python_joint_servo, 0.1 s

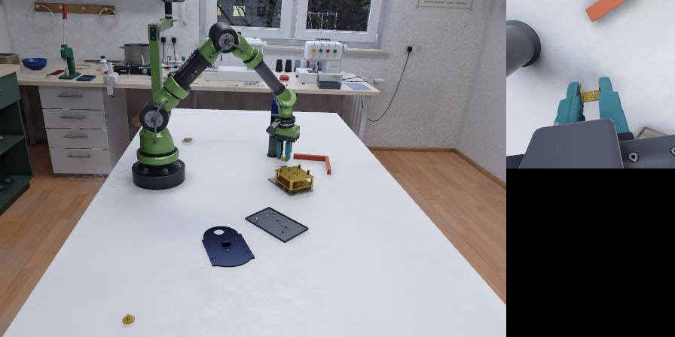R joints -2 36 18 101 -23 47 -48, 428 138 32, 5 8 -100, 87 -50 0, 20. Camera 222 -1189 571, 7 91 -41, 100 -5 4
arm.servo_j([-0.032, 0.633, 0.322, 1.769, -0.400, 0.819, -0.838])
arm.gripper.move(0.020)

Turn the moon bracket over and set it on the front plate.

arm.servo_j([0.001, 0.546, 0.363, 1.832, -0.395, 0.856, -0.916])
arm.gripper.move(0.017)
